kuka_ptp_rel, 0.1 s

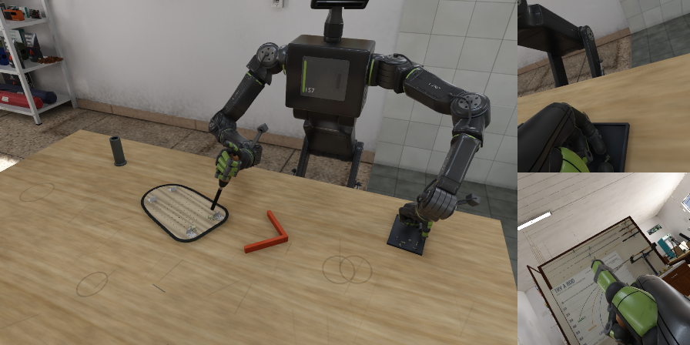R joints 32 29 -50 100 118 45 -20, 612 -99 220, 80 60 0, 53 -71 47, 0, tips 66 95 80, 21 33 69, 6 29 61, -11 27 61, -29 44 74. L joints 86 49 -120 67 -60 93 40, 398 392 1, -7 13 -99, 89 45 -1, 3, tips 18 -34 106, 18 -60 108, 6 -43 74, -10 -40 66, -21 -39 60. Torso joints 366. Base. Camera 1330 255 728, -78 -32 -54, -38 93 0

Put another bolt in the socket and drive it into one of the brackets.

L: PTP_REL {A1 -0.22, A2 -0.16, A3 0.02, A4 -0.08, A5 0.02, A6 -0.19, A7 0.04}
L: GRIP(2.8)
